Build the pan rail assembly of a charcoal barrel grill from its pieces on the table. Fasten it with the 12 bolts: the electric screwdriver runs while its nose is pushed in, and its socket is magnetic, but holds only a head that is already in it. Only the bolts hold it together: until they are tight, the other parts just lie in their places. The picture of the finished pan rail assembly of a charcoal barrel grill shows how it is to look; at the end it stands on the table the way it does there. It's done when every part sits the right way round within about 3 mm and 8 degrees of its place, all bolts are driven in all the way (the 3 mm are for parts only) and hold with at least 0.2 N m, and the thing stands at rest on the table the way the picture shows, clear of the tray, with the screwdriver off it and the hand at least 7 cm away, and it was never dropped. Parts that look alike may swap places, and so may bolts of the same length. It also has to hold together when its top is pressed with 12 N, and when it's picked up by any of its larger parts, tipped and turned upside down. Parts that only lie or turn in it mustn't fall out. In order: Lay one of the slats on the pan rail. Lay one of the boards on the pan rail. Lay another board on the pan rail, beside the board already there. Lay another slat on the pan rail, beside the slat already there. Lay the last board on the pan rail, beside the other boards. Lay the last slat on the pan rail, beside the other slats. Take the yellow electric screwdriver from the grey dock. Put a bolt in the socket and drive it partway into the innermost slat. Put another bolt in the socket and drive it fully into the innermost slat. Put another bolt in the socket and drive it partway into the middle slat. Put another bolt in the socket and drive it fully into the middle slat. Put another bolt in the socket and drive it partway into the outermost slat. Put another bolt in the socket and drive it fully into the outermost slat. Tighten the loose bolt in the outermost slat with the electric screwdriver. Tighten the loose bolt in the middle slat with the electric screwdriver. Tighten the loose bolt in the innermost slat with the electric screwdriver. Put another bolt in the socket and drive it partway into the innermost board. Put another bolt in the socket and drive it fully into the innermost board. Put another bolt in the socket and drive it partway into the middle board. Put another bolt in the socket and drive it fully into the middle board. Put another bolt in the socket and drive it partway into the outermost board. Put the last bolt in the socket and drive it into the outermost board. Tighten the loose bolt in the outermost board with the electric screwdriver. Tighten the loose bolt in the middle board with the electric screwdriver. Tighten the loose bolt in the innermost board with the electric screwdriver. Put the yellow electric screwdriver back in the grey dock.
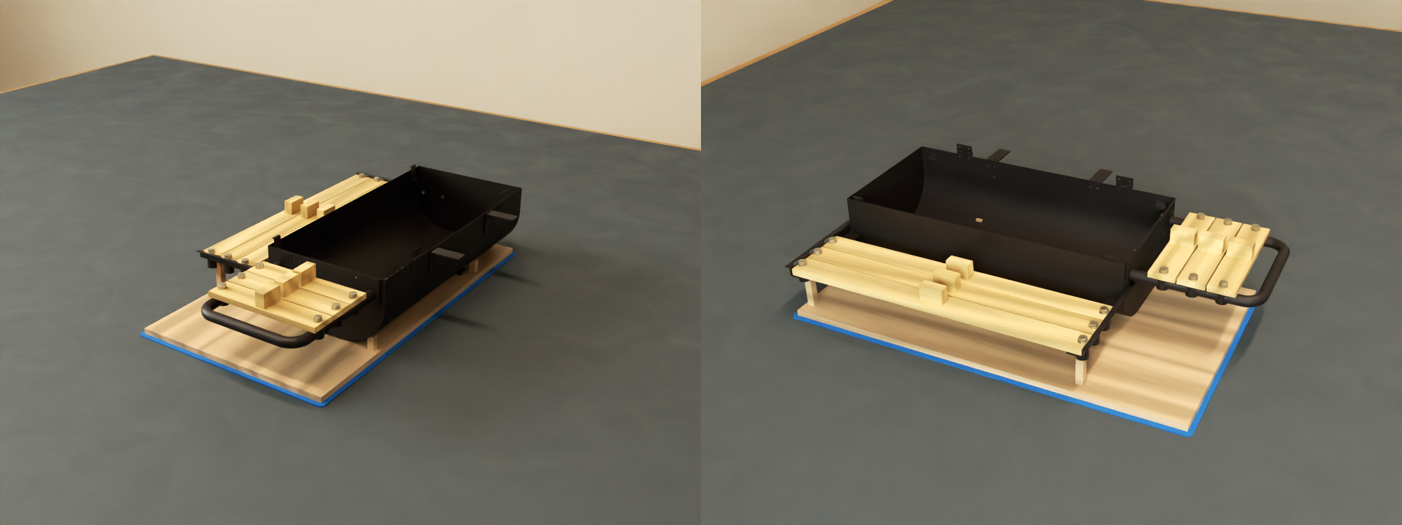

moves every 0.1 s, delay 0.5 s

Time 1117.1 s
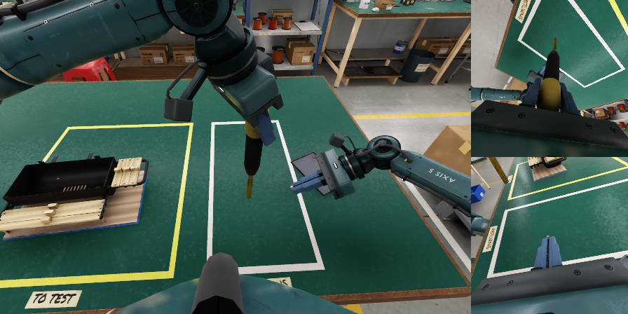C545 R540619342422562495494500600002e619575278 L511561324533592523443500582034e422532305

R530505526502500470500 L487498501502473498500
R521512517502500479500 L489499500503477498500
R511517509501500488500 L492500500502483499500
R503519503 L495501500501489500500
R499514500 L498501500500494500500
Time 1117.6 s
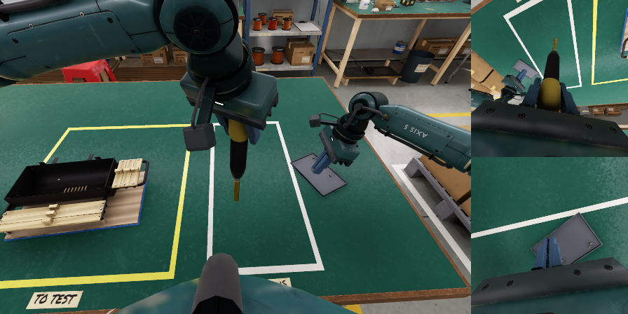C545 R559622360478597499494500600002e611564294 L504563324515591538409498541034e422527304

hold
hold
hold
hold
hold
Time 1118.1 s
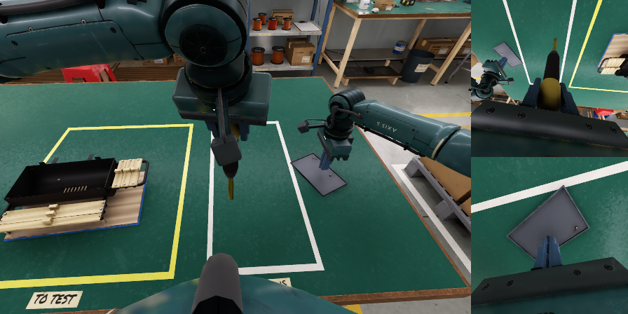C545 R567629367504600501495499600002e602562302 L500563324503590544400499509034e423525304

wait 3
R500501500
R500503500
R500505499
R500506499500499500500
R500505500
R500504500
R500503500
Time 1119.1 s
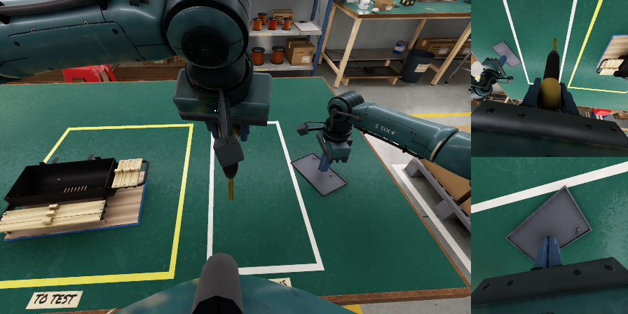C545 R567630367504600501495499600002e602563302 L500563324503590544400499508034e423525304

R501502500
R501502500
R500502500
R500502500
R500502500
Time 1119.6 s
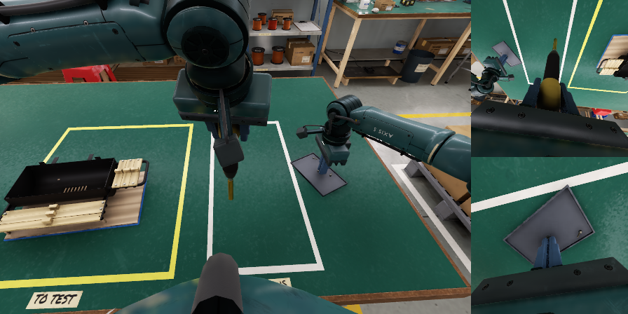C545 R567632367504600501494499600002e601564302 L500563324503590544400499508034e423525304

R500502500
R500500500
hold
hold
hold
hold
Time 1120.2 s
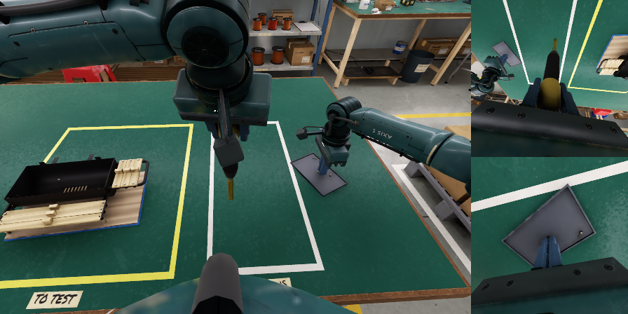C545 R567633367504600501494499600002e601564302 L500563324503590544400499508034e423525304

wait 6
R500500500500500500514
R500500500500500500508
hold
hold
R500497500
R500490499
R500487499
R500491500
R500497500499500500500
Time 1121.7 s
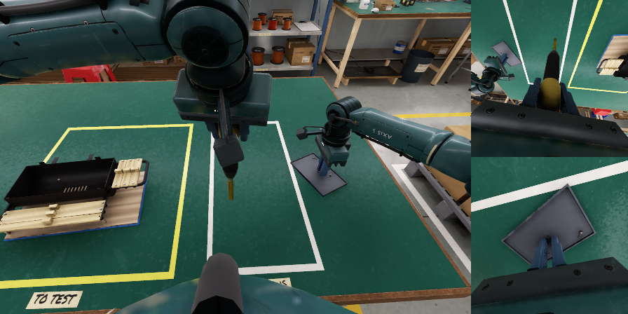C545 R567633367504600501494499600010e601564302 L500563324503590544400499508034e423525304

R500499500
hold
hold
hold
hold
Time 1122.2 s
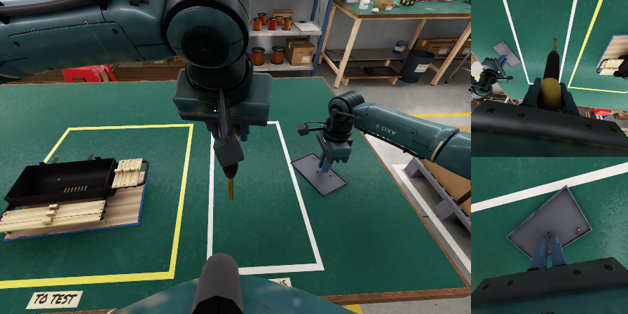C545 R567629367504600501494499600010e602563302 L500563324503590544400499508034e423525304

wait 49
R500501500500501500503
R500503500500502500503
R501505500500502500503
R501505500501502500496
R501505500501503500500
R501505500
R500504500
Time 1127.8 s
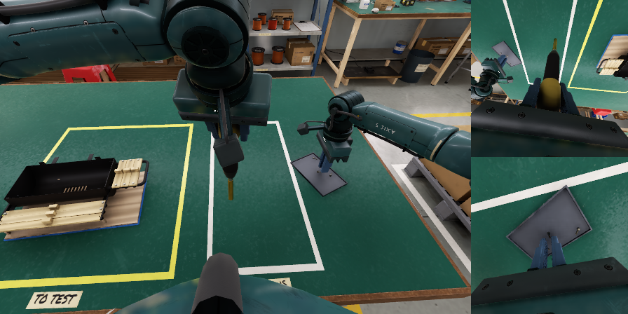C545 R567629367504600500494500600010e602563302 L500563324503590544400499508034e423525304

R500503500
R500503500
R500503500
R500503500
R500503500500501500500
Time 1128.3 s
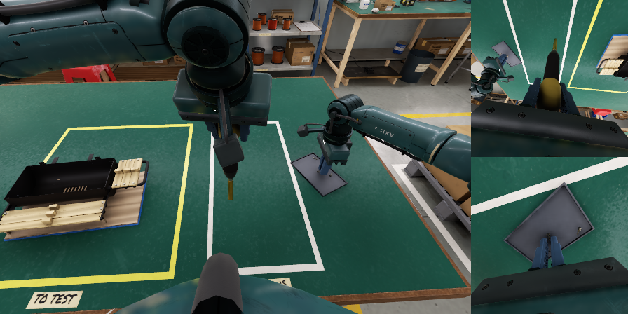C545 R567632367504600501499499600007e601564302 L500563324503590544400499508034e423525304

R500500500500500500500
hold
hold
hold
hold
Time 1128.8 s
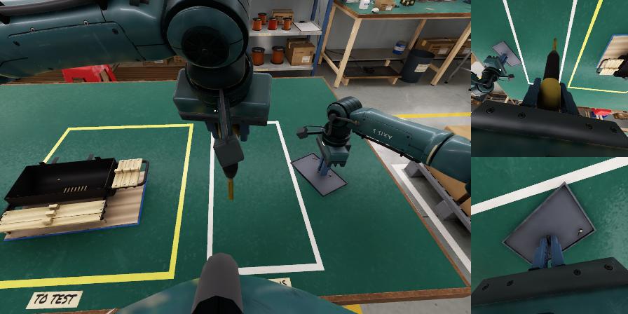C545 R567633367504600501498499600008e601565302 L500563324503590544400499508034e423525304

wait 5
R500500499500501500493
hold
R500500500
hold
hold
hold
